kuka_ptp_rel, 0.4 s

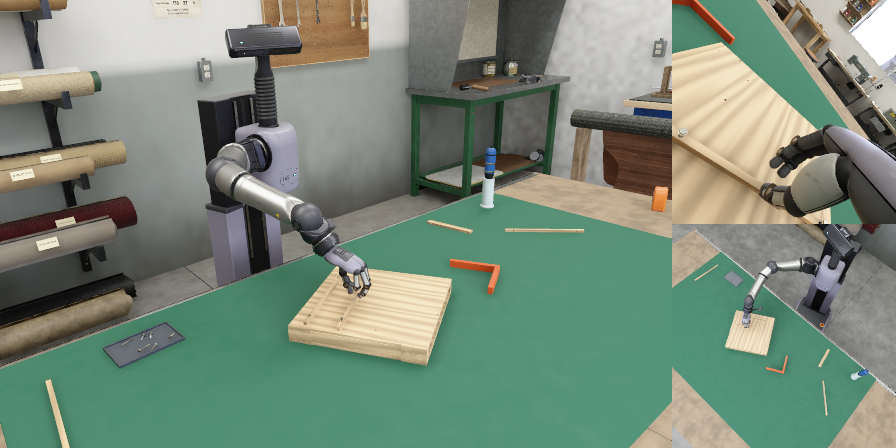R joints 105 56 57 60 -61 -39 -10, 634 -369 72, 4 9 -100, 99 9 5, 15, tips 12 25 104, 19 53 105, 5 53 105, -8 34 55. Torso joints 655. Base. Camera 1247 -1236 654, -56 74 -37, 81 59 -4

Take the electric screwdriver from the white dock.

PTP_REL {A1 0.51, A2 3.63, A3 2.34, A4 10.93, A5 -6.30, A6 1.91, A7 2.39}
GRIP(15.8)
SET_torso({t1 1.9})
